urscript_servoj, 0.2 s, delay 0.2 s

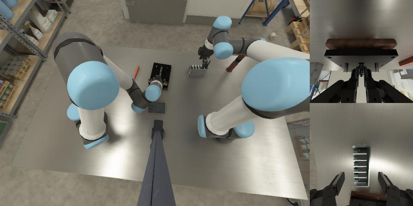R joints 4 2 121 123 90 -91, 497 -258 137, 0 1 -100, -100 -9 0, 76. L joints 51 25 137 198 121 35, 367 24 71, 72 -7 -69, 9 100 0, 11. Camera -104 6 838, 36 4 -93, 10 -100 0
servoj([0.0641, 0.0318, 2.1055, 2.1403, 1.5735, -1.5941]) # right
rq_move(29) # right
servoj([0.8938, 0.4282, 2.3944, 3.4506, 2.1170, 0.6182]) # left
rq_move(223) # left

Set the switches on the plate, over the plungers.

servoj([0.8940, 0.4550, 2.3950, 3.4784, 2.1175, 0.6180]) # left
rq_move(255) # left
